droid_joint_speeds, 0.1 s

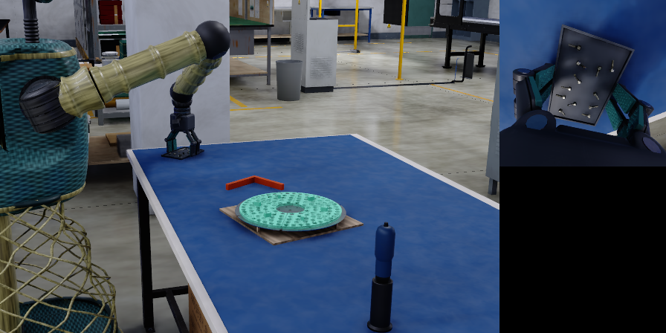R joints 112 4 63 107 -74 -61 54, 572 200 12, 0 0 -100, -63 78 0, 96. Torso joints 505. Base. Camera -30 -2163 646, 33 90 -27, 94 -35 0

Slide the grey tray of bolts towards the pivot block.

[0.04, 0.10, -0.01, 0.01, 0.04, -0.03, -0.15, 0.23, -0.005, 0.000, 0.000, 0.00]
